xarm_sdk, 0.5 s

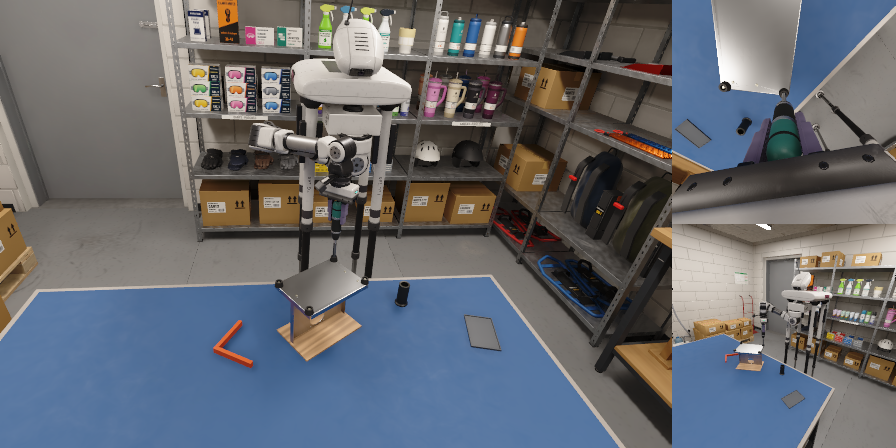R 595 -108 1110, 0 0 -100, -60 -80 0, 32. Base. Camera 1636 -299 1700, -85 16 -50, 14 99 7
arm.set_servo_cartesian([595.3, -107.9, 1110.2, -180.0, -0.1, -36.8])
arm.set_gripper_position(246)
base.move(0.0, 0.0, 0.0)

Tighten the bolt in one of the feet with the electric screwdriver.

arm.set_servo_cartesian([595.6, -108.0, 1110.1, -180.1, 0.1, -36.8])
arm.set_gripper_position(11)
base.move(0.0, 0.1, 0.0)
